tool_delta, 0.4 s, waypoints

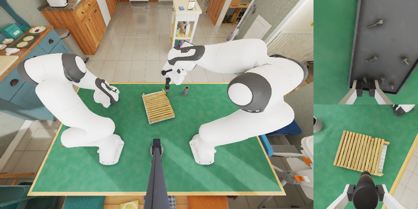R 92 618 576, -41 88 -23, -49 0 87, 36. L -427 881 544, 0 100 0, 42 0 91, 11. Head 0 60. Camera 1656, 0 87 50, 100 0 0

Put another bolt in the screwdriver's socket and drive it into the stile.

R498501503500500500490 L500500502500500500500 E500500
